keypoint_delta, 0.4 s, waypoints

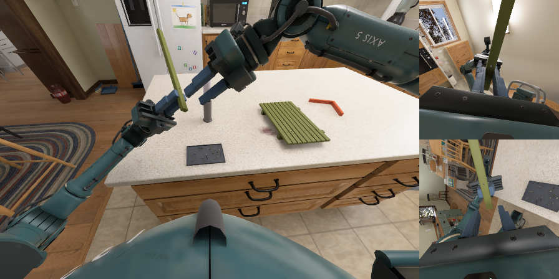R -28 152 295, -76 65 0, 56 66 50, 40. L -81 174 326, 77 -64 0, -56 -66 -50, 17. Base. Head 0 45. Camera 438, 0 71 71, 100 0 0

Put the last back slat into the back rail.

R499500500 L499500500510511509492489492 B500471488 E499500
